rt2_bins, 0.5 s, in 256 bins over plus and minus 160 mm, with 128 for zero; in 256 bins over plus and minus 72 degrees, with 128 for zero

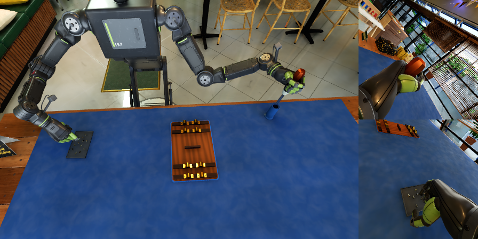R 422 -302 41, -25 10 -96, 69 72 -11, 27, tips 16 17 108, 17 75 108, 6 43 74, -10 40 66, -21 39 60. L 404 694 270, 96 -28 2, -27 -96 -8, 0, tips 35 -65 102, 20 -37 69, 5 -36 69, -9 -32 65, -22 -30 63. Base. Camera 860 225 824, -53 0 -85, 4 100 -2

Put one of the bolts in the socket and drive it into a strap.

0 143 141 116 134 123 123 237 129 137 128 129 120 128 128 128 128 128 128 128 128 128 128 128 128 128 128 128 128 255 128 128 128 128 128 128 128 128 128 128 128 128 128 128 128 128 128 128
